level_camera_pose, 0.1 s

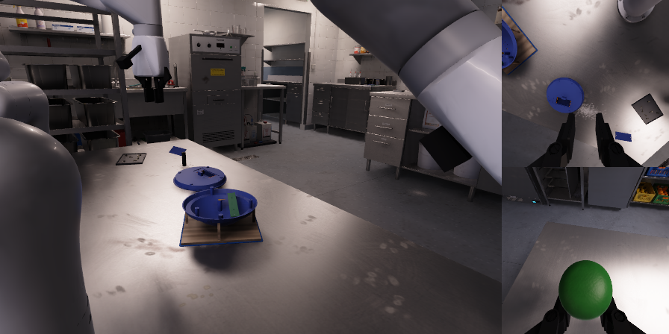R 253 104 200, 49 71 -50, -71 0 -70, 33. L -277 63 893, 0 100 1, -89 0 46, 28. Camera 343, 0 30 95, 100 -1 0
R563526300549571450429500430033 L431516473500600501411500546028

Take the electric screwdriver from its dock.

R563519300549571449428500430001 L427521480500600501402500521010
